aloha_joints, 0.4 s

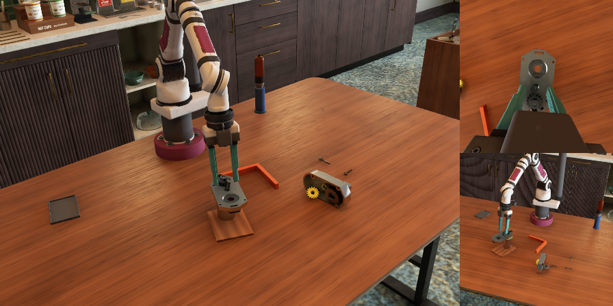R joints 16 32 95 -15 52 -5, 440 -130 142, 12 -5 -99, -40 -92 0, 38. Camera 1208 -676 737, -70 52 -49, 61 79 -5
[0.279, 0.559, 1.662, -0.265, 0.914, -0.095, 0.48]

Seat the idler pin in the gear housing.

[0.278, 0.577, 1.675, -0.256, 0.877, -0.083, 0.48]
